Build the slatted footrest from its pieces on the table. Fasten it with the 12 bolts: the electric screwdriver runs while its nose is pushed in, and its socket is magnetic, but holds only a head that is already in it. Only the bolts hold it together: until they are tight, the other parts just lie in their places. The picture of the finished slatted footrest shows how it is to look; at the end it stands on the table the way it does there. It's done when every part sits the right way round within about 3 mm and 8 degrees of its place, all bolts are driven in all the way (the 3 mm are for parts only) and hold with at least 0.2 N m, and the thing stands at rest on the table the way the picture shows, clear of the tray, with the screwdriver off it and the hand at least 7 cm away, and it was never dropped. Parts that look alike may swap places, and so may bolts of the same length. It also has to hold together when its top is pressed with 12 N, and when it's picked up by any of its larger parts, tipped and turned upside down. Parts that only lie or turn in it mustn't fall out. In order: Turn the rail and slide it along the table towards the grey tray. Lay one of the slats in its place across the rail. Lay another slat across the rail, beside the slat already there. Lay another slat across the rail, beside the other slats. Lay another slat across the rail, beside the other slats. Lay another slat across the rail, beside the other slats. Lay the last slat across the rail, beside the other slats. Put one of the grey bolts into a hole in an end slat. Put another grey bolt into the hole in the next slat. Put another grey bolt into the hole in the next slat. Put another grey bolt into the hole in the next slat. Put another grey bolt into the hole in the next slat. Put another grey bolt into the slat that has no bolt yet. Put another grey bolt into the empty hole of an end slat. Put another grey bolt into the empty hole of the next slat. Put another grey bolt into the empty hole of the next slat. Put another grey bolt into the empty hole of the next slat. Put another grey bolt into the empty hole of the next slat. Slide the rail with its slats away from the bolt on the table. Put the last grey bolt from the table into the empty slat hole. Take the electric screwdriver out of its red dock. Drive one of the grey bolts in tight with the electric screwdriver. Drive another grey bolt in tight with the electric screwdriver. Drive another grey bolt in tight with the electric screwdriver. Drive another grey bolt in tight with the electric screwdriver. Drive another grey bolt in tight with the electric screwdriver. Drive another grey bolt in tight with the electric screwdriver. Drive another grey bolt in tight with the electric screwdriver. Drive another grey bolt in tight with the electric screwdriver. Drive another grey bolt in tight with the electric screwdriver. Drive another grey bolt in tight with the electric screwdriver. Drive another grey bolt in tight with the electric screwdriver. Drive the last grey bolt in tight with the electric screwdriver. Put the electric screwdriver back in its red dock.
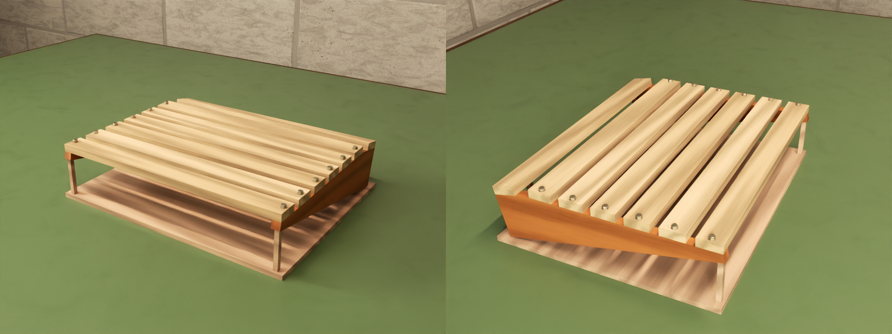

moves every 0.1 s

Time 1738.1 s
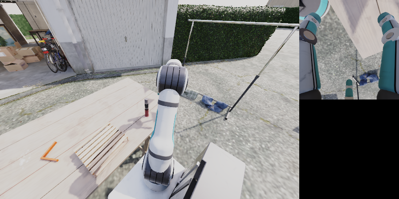C542 R542642418500600499560501580158t500411647i585472646m553573647r447573647l414472647e519548324 E452541

R496497499t500507500i496502500m497496500r503496500l504502500
R490493500t500510500i492503500m495494500r505493500l507503500
R479491501500501500500t500510500i491503500m494492500r506492500l509503500
R468491502500502500500t500508500i490503500m494492500r506492500l510503500
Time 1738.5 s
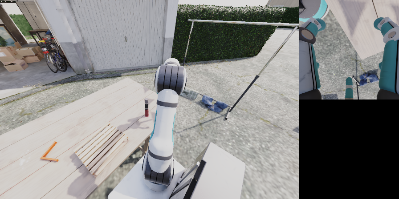C542 R536639419500600499561501579143t500422647i576475647m547565647r453565647l423475647e517547324 E452541

R456493502500503500500t500506500i490503500m494491500r506492500l510503500
R449495503500503500500t500505500i490503500m494491500r506492500l510503500
R446498504500503500500t500505500i489503500m494491500r506492500l510503500
R447501505500503500500t500505500i489503500m494491500r506492500l510503500
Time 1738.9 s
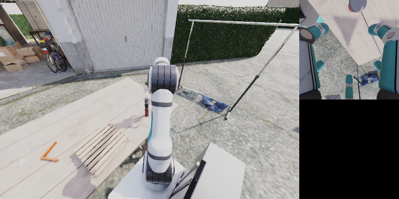C542 R514638421501600499565500576122t500429647i564479647m540554647r460555647l435479647e511547323 E452541

R453504505500503501500t500506500i489504500m494491500r506491500l510503500
R460505504500502501500t500507500i489504500m494491500r506491500l510503500
R471506503t500508500i496502500m494492500r506491500l510503500
R481505502501501500500t500508500i495501500m497497500r502497500l504501500
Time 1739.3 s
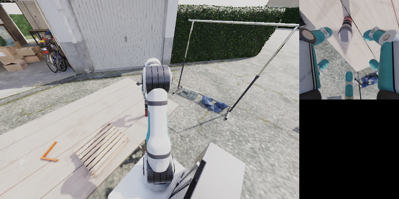C542 R500640423500600499566501575102t500437647i554483647m533545647r466546647l446482647e505548326 E452541

R491503500t500509500i497501500m498497500r502497500l504501500
R497501499t500499500i499500500m499499500l501500500
Rt500501499i492503499m495494499r505493499l508503499
Rt500502499i492503499m495493499r505493499l508503499
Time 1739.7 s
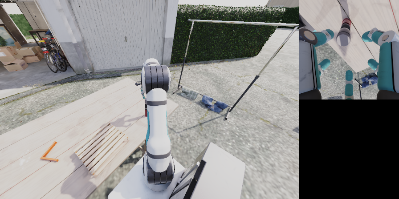C542 R498642423500600500567500574091t500442647i549484646m530541647r470541647l452484647e504549326 E452541

Rr504494499
Rt500505500i503499500m503503500r498503500l496499500
Rt500503500
hold
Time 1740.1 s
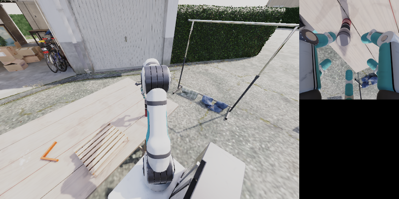C542 R498642424500600500567500574088t500447646i548484646m530541646r470541646l451484646e504549326 E452541

hold
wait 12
R499500498t500503500i497501500m498498500r502497500l503501500
R498503496t500507500i494502500m496495500r504494500l507502500
R495508493t500510500i491503500m494492500r506492500l510503500
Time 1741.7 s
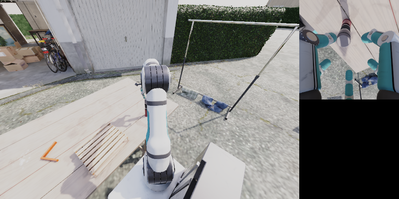C542 R497642423500600500567500574085t500450646i547485646m530541646r471540647l452485646e504549326 E452541

R491513491t500506500i496501500m496495500r503496500l505501500
R489519490t500505500i496501500m497496500r503496500l505501500
R490524492t500501500i499500500m499499500r501499500l501500500
R494528494t500509498i487504497m492489497r508489497l513505497
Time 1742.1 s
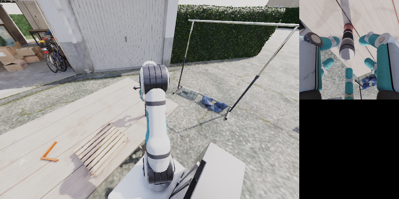C542 R493650420501600500567500574071t500457646i542486646m526535646r475535647l459486647e503549326 E452541

R498531497t500520493i472509489m483477489r517476489l528509489
R501532498t500529488i462512481m477468481r524468480l538513480
R501530498t500494502i508497503m505507503r495508503l492497503
R501528497t500483506i519495508m512517508r487518508l480495508
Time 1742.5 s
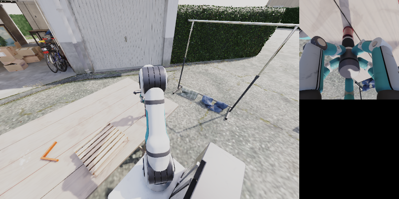C542 R492661420500600500567499574030t500475640i522492639m513517638r488518638l478492639e502551330 E452541

R501534497t500480507i522494509m514520509r484521509l477494509
R501518501t500493502i510497503m506509503r493509503l489497503
R501507499i501500500m501502500r499501500l499500500
R501503499t500502499m498498499r502497499
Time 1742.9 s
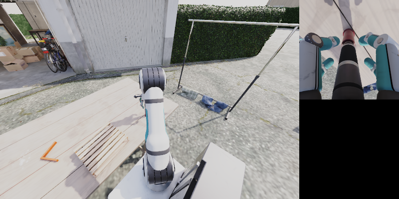C542 R492671419500600500567500574071t500457647i541487647m525535647r474536647l458487647e502554333 E452541

Rl503501499
Rt500501500
Rl501500500
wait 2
R500500498
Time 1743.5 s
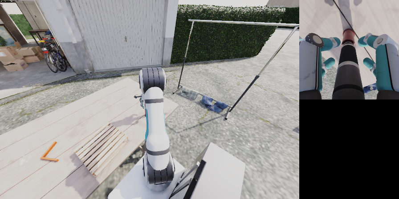C542 R493672419500600500567500574067t500459647i540487647m524533646r476533647l461487647e502554334 E452541

R501501498
R501503498
R501503499
R500503499
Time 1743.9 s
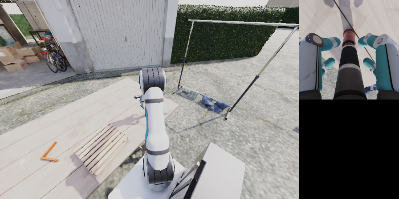C542 R493673419500600500567500574067t500459647i540487647m524533646r476533647l461487647e502554334 E452541

R501502499
R501503499
R500503499
R500504499
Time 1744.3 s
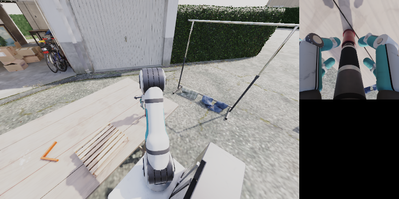C542 R493674419500600500567500574067t500459647i540487647m524533646r476533647l461487647e502555335 E452541

R501499499
hold
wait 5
Rt500503500i497501500m498498500r502498500l503501500
Rt500507500i493502500m496495500r504495500l506502500
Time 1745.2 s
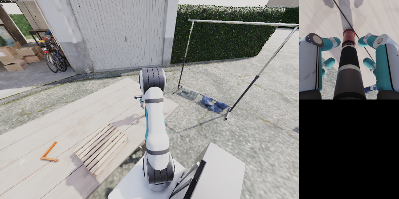C542 R493674419500600500567500574065t500459647i539488647m524533646r476533646l461488647e502555335 E452541

R500500498t500510500i491503500m495492500r505492500l509503500
Rt500511500i489503500m494491500r506491500l511503500
Rt500511500i489503500m493491500r507490500l512504500
Rt500508500m495493500l508503500
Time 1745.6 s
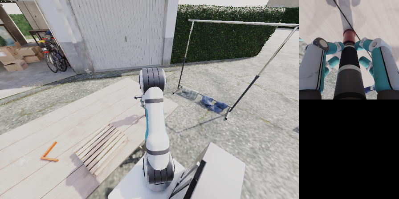C542 R493674419500600500567500574046t500470647i530490647m518525647r481525647l471490647e502554335 E452541

Rt500504499i494502498m497495498r503495498l506502498
Rt500507497i491503496m495492496r505493496l509503496
Rt500507496i490503495m494492495r505493495l509503495
hold
Rm495494497r504495497
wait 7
Rt500512494i484505491m491487492r509488493l515504492
Rt500522487i470509480m482476481r517477482l528509481
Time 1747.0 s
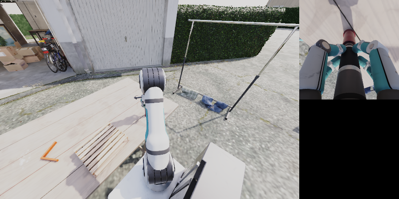C542 R493674419500600500567500574031t500476646i523492646m514519645r487518645l478493645e502554334 E452541

R501498499t500530480i461512469m477468470r523469471l537512470
R501496499m477469470l537512470
R501492499
R501486499
